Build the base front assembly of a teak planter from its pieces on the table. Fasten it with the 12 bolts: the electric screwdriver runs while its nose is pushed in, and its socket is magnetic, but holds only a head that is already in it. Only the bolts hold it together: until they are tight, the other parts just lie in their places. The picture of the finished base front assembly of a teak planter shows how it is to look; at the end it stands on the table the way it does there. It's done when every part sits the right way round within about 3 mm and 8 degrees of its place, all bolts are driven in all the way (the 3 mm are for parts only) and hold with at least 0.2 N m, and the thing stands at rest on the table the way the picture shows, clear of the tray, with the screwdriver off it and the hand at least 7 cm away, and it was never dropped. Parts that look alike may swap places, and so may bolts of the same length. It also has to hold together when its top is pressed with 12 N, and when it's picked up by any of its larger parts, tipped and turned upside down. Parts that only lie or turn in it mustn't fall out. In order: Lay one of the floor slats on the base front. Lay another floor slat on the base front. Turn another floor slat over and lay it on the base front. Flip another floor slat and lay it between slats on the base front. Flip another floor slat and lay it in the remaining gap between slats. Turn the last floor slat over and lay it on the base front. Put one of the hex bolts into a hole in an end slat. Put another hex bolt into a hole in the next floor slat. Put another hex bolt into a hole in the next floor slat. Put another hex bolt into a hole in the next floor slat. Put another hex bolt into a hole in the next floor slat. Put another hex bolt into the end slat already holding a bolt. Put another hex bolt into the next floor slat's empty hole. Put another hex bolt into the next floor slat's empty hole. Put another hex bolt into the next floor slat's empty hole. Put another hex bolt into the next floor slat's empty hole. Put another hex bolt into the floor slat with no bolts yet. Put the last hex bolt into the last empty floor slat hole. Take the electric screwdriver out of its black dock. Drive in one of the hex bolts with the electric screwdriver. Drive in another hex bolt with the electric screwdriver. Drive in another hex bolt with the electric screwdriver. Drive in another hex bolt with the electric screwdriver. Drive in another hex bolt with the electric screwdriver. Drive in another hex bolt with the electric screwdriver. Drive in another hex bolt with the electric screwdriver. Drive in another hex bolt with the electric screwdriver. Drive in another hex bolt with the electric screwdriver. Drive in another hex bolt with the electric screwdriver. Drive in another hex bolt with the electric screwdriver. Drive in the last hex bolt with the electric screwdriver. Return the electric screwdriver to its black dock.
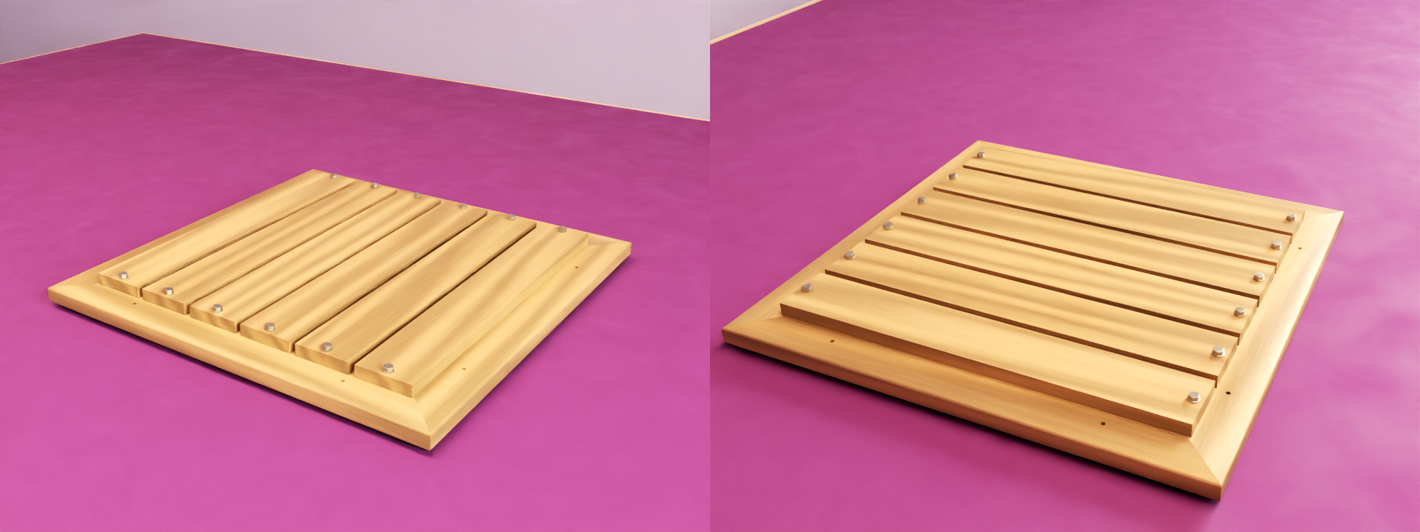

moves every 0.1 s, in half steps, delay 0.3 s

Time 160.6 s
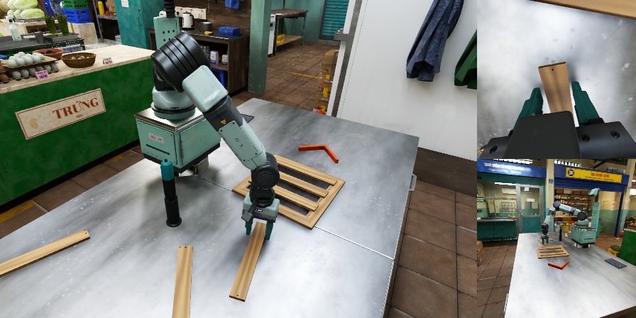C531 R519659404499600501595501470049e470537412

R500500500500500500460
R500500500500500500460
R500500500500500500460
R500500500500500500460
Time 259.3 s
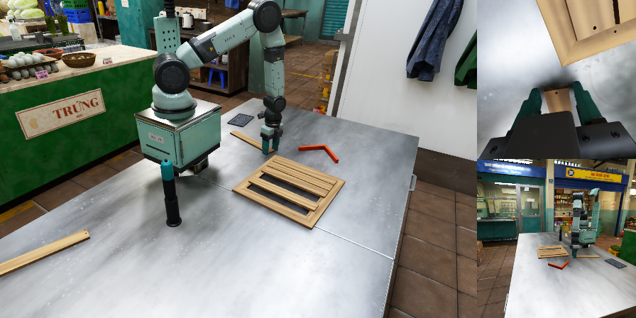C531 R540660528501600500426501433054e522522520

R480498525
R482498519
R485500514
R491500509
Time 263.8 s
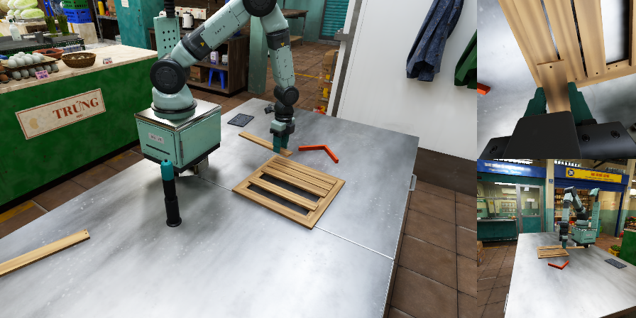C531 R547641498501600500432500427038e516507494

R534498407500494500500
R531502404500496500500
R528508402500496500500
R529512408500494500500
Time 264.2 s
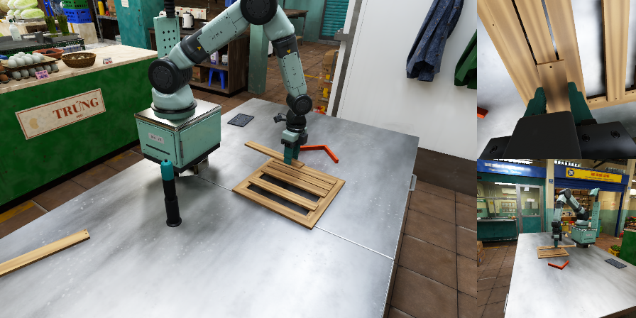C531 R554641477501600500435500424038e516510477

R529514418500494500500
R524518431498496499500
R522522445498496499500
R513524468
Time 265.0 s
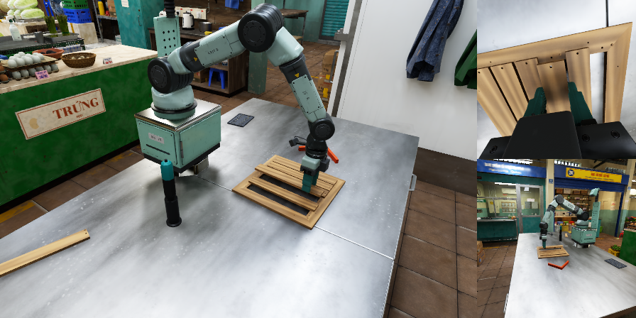C531 R565648447500600500440500420038e516524455

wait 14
R500506500502500501500
R503512500
R504518498
R502520497
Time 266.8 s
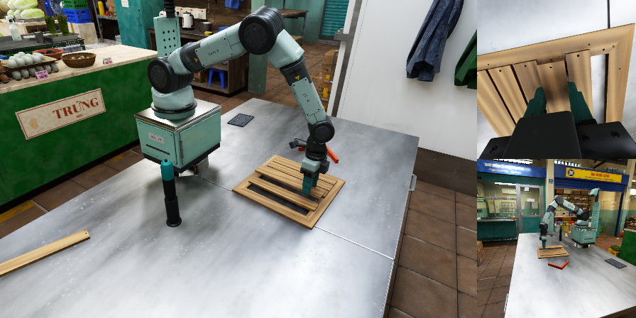C531 R565649446501600500440500420038e517525455

R500518500
R499512502e500510493
R500506500
hold
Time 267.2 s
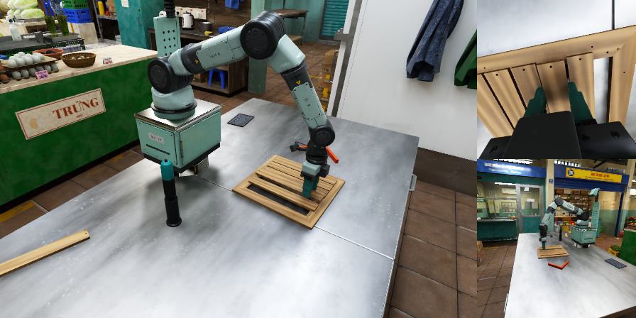C531 R566652446500600500440500420038e518528454

hold
hold
hold
hold
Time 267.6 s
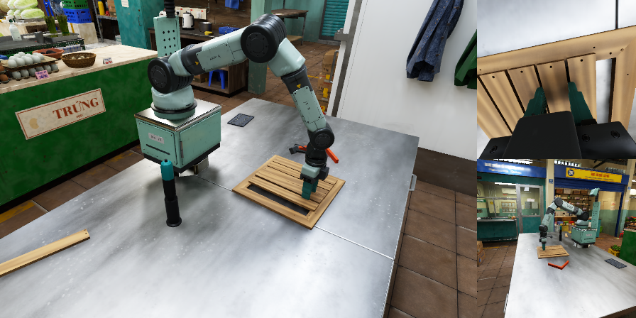C531 R565654446500600500440500420038e518530453

R500500500500498500514
R500500500500498500508
hold
hold
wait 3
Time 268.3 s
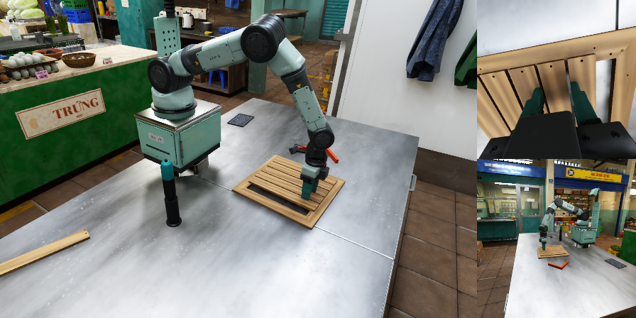C531 R565654446500600500441500420046e518530453

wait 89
R500498500
R500494500
R500486500500502500500
R500476500500506500500
R496466492500510500505
R486462468500516500500
R473464441500520500500
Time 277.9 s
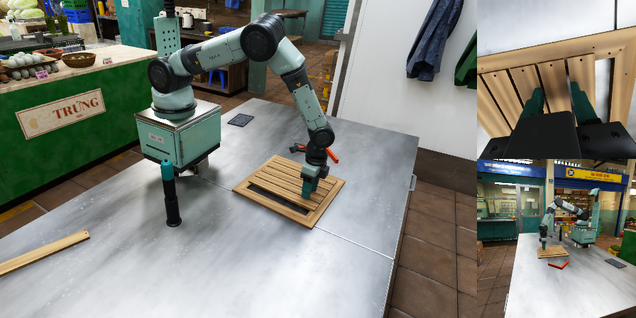C531 R566652446500600500440500420046e517528453

R460476422500522500500
R450484411500524500503
R450486408500522500500
R448486407500522500503
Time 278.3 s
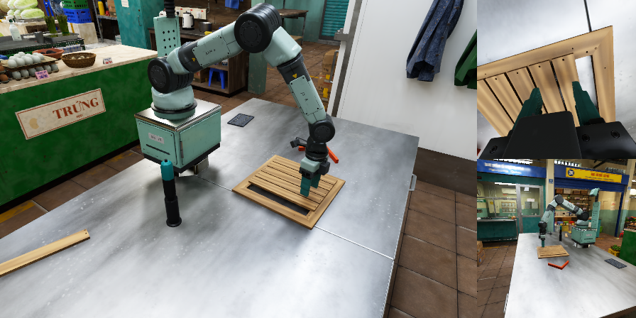C531 R563645439501600500432500427051e513523451

R446488407500522500500
R442492410500520500500
R443494415500520500500
R440496418500522500504
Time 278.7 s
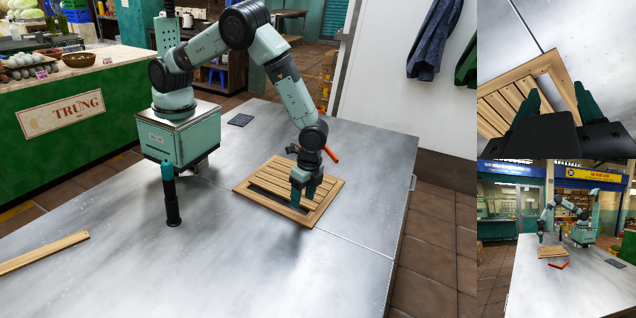C531 R552641419501600500420501440057e504520441

R436496420500522500500e453504462
R431494421500522500500
R426494421500520500500
R425494422500520500500
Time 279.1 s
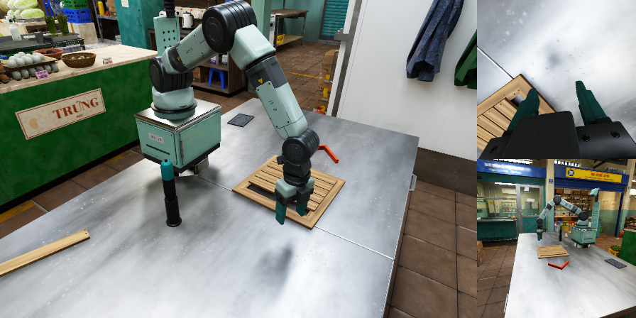C531 R541640403501600500412501452061e495521433

R422498427500520500500
R419502431499520502504
R416504435499520502500
R414502439500520500500
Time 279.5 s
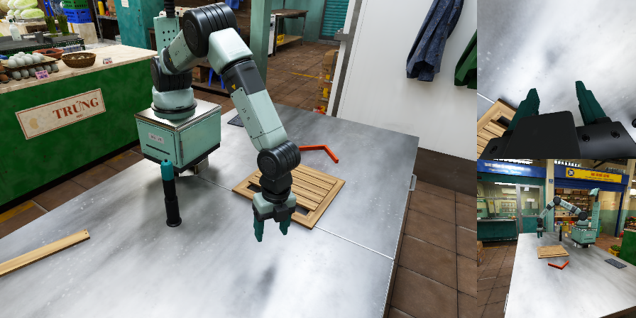C531 R523639383501600500405501469061e484522425

R411502446500520500500
R410500454500520500497e443506479
R408500457500518500500
R402498455500518500500
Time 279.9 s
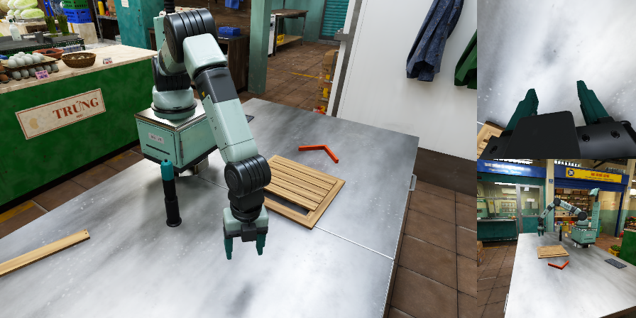C531 R505639368501600500401501484065e474524419

R401496457500520500500
R403494461500520500500
R401494467499518502500
R394494469499520502500
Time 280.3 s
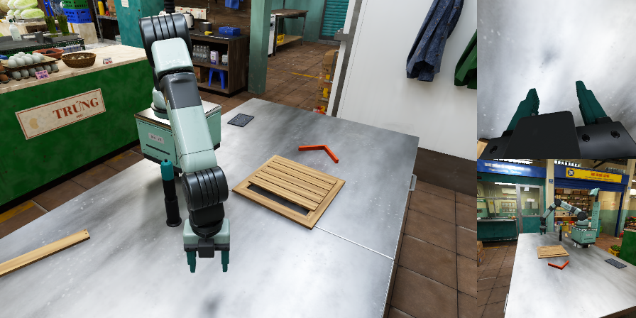C531 R484639358501600500400501498062e461526414

R394496474500520500500
R394498476500518500500
R393500481500518500500
R400500485500518500500
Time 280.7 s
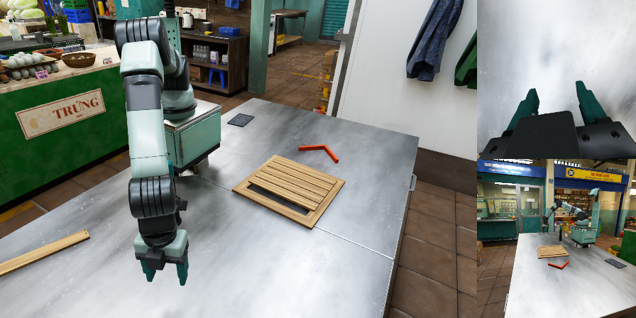C531 R462638350500600500401500513062e450528412

R397502490500518500500
R397504496500518500500
R398506501499518502500
R402504504499518502500
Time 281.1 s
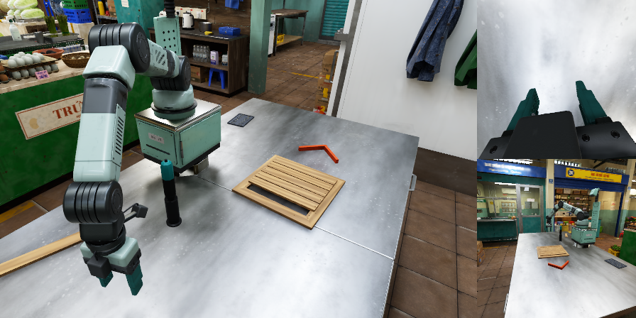C531 R439637346501600500404500527062e438530411

R398504506500518500500e440516509
R395502509500518500500
R394502511500518500500
R393500512500518500500
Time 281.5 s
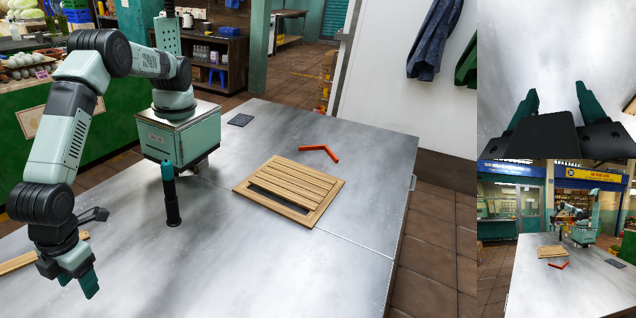C531 R416638345500600500408500540062e427533412

R396502519500518500500
R401502525500516500500
R400504530499516502500
R398508533500518500500
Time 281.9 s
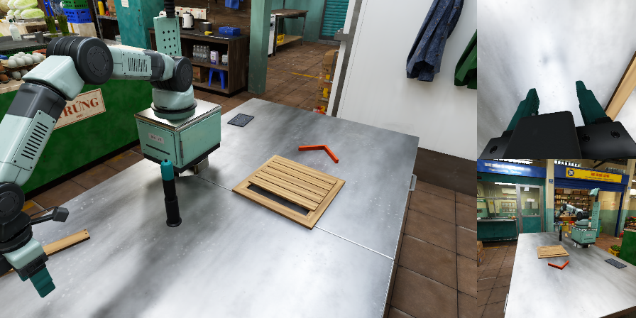C531 R396639347500600500414500551062e414538414

R400512530500518500500
R400516530500518500500
R403516529500518500500
R406516529499518502500
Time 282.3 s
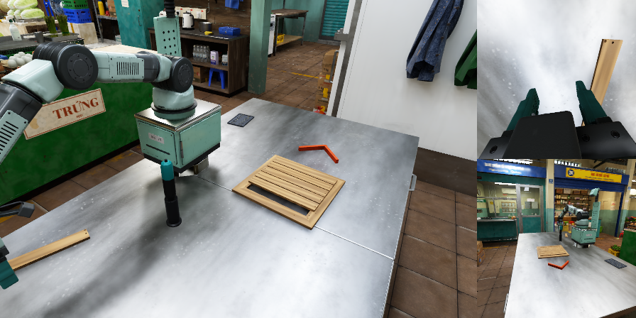C531 R371640354500600500423500563062e403542418

R423522522499516502500
R444528517500514500500
R469532510500510500500
R490526503500506500500
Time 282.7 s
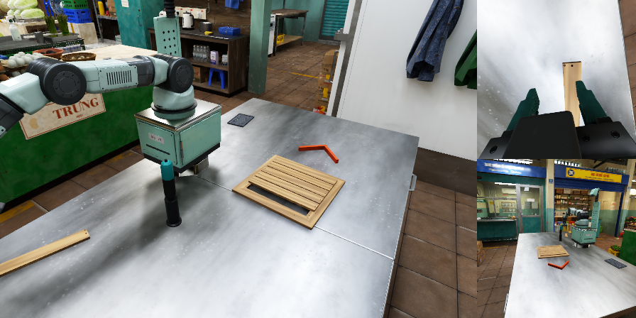C531 R349643360500600500432500573062e392552422

hold
R498504499
hold
hold
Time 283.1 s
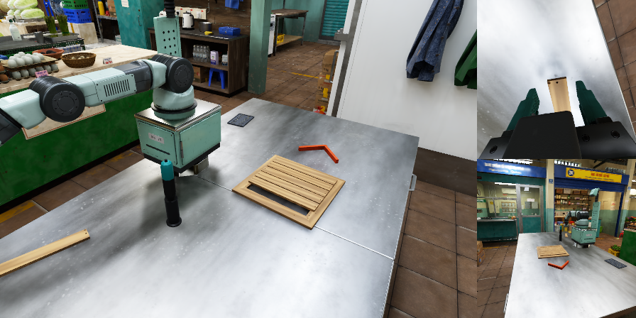C531 R342649363501600500438501579062e388564423

hold
hold
hold
hold
hold
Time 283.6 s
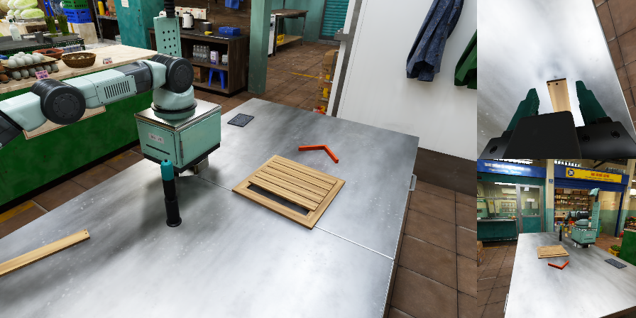C531 R341650362501600500438501579062e388565423

R500502500500502500495
R500512500
R501524498499500502500
R502536497499500502497
R502542497
R501536498
R502524501
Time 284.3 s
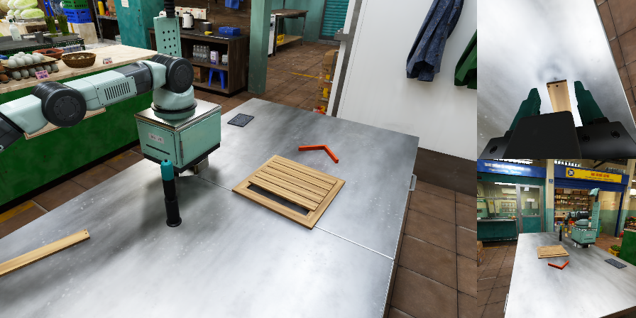C531 R341652362500600499439501579057e389567423

R500510503
hold
R498500499
R498500499500500500495
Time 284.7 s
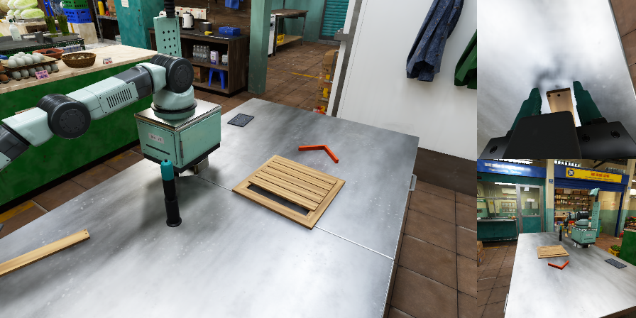C531 R342659362500600499439501579054e389575423

hold
hold
R502500501500500500495
hold
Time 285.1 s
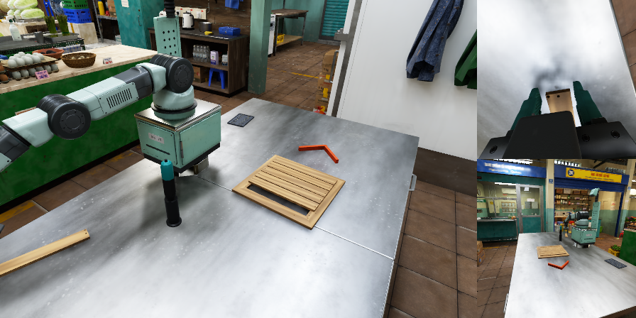C531 R342660362500600499439501579054e389575423

R500500500500500500495
hold
R498500499500500500495
hold
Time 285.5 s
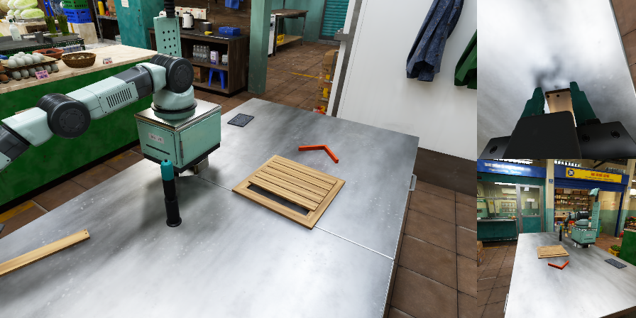C531 R342660362500600499439501579044e389574423

R500500500
hold
hold
hold
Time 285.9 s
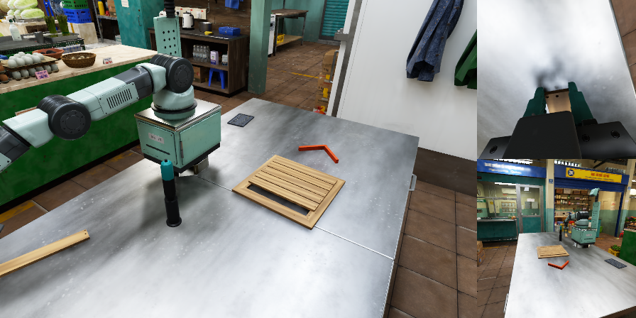C531 R342660362500600499439500579039e389575423

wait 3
R500496500
R500480500499500502500
R501460498498498503500
R508440496495498507500
R521428495493496510500
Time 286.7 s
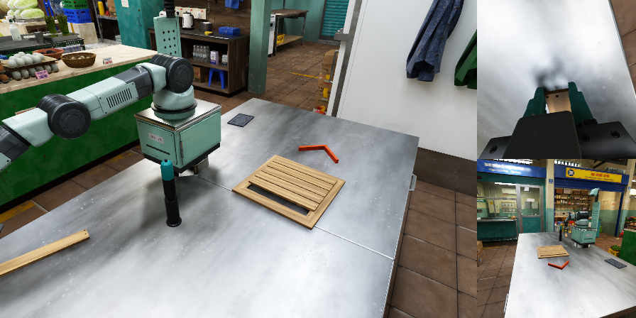C531 R342660362500600499439500579039e389575423

R540418489488492516500
R555422485484490518500
R565424485484490518500e556378511
R572426485484488518500
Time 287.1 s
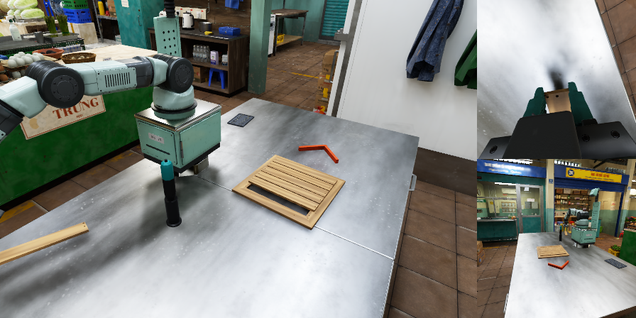C531 R345646361493600494437500577039e391553422

R580426481481486521500
R582432482481486521500
R582432482482486519500
R583430480479486519500
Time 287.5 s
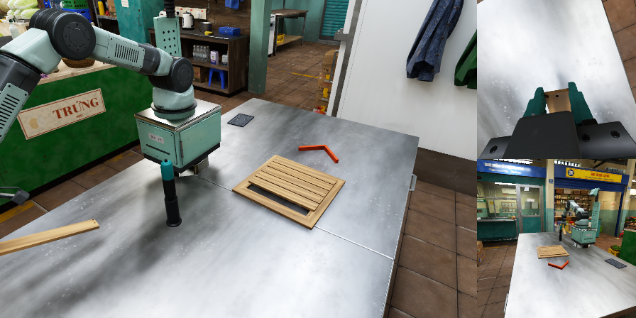C531 R360629357479595478430500571039e404525424

R581438479476486520500
R587444478476484520500
R591448476474484519500
R595450474473484518500
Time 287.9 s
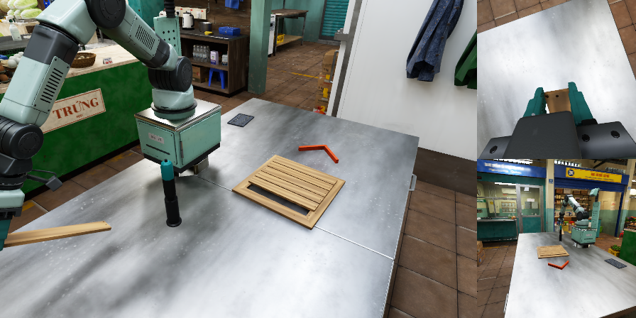C531 R375615353469588463423500564039e423509427

R593456473473484518500
R593460473473484518500
R594462471471482516500
R591462472471482516500
